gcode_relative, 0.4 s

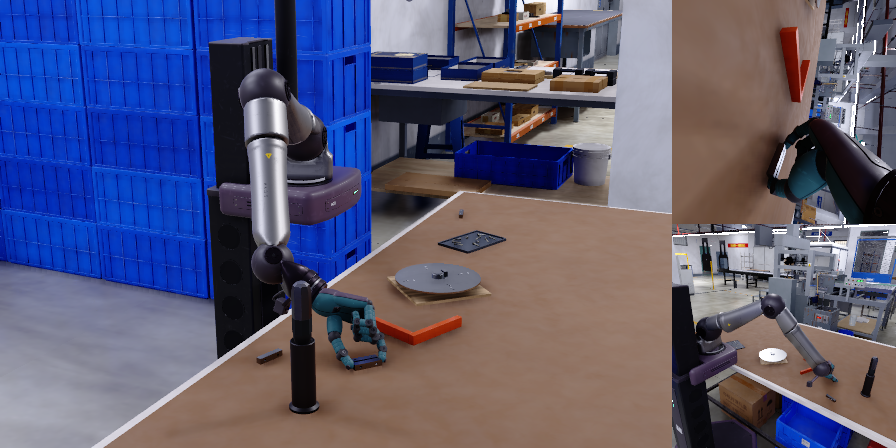R 449 -509 13, 58 -50 -65, 65 76 0, 30, tips 15 16 124, 15 77 125, 6 45 63, -10 43 56, -22 42 51. Base. Camera 1031 -1799 682, -42 86 -29, 90 44 -1

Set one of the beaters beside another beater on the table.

G91 G1 X0.0 Y0.4 Z-1.1 A0.0 B0.0 C0.0 S37.8
M100 (thumb) -0.4 -20.2 2.2
M100 (index) -1.5 18.4 2.1
